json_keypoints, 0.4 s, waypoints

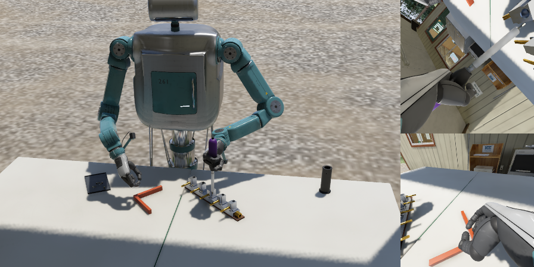R 440 -83 837, -19 61 -77, 98 6 -19, 2, tips 17 35 106, 18 60 108, 6 44 74. L 487 253 964, 81 59 -1, -59 80 -11, 0, tips 35 -64 103, 20 -37 68, 6 -37 67. Base. Camera 2022 437 1841, -89 -15 -43, -16 99 -2
{"right": {"points": [462.1, -156.6, 928.8, 429.2, -83.6, 838.7, 450.6, -82.4, 834.5], "thumb": [17.4, 34.9, 106.3], "index": [18.1, 59.5, 107.8], "middle": [6.1, 43.8, 74.1]}, "left": {"points": [390.6, 182.1, 965.4, 481.4, 261.2, 962.9, 493.2, 245.1, 965.1], "thumb": [35.2, -63.7, 103.0], "index": [19.9, -37.2, 68.1], "middle": [5.6, -37.3, 66.7]}, "base": [0.0, 0.0, 0.000]}

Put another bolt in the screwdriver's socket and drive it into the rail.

{"right": {"points": [462.0, -156.6, 928.9, 429.1, -83.7, 838.8, 450.5, -82.5, 834.6], "thumb": [17.1, 34.3, 106.4], "index": [17.8, 59.4, 108.0], "middle": [6.0, 44.0, 74.4]}, "left": {"points": [390.8, 179.9, 962.0, 481.6, 258.9, 958.8, 493.4, 242.9, 961.0], "thumb": [34.4, -65.6, 102.0], "index": [21.1, -45.3, 57.7], "middle": [5.4, -47.3, 57.6]}}
